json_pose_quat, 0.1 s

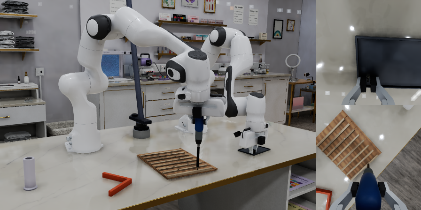R 614 -93 225, -23 27 -94, 76 64 0, 34. L 555 311 16, 0 0 -100, -17 99 0, 7. Camera 1574 -923 509, -82 54 -17, 55 84 1
{"right": {"position": [0.614, -0.093, 0.225], "rotation": [0.162, -0.415, -0.892, -0.074], "gripper": 0.034}, "left": {"position": [0.555, 0.311, 0.016], "rotation": [0.002, 0.084, -0.997, 0.000], "gripper": 0.007}}

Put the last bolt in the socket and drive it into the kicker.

{"right": {"position": [0.614, -0.093, 0.224], "rotation": [0.162, -0.415, -0.892, -0.075], "gripper": 0.000}, "left": {"position": [0.555, 0.310, 0.016], "gripper": 0.004}}
